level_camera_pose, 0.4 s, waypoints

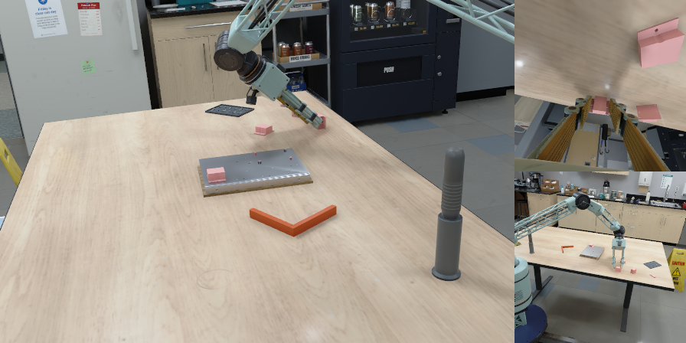R 128 512 1662, 65 70 29, -42 1 91, 46. Base. Camera 550, -2 38 93, 100 6 0
R532628666565570529458501591046 B500500500

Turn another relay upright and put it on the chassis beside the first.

R534630666564570530458500591047
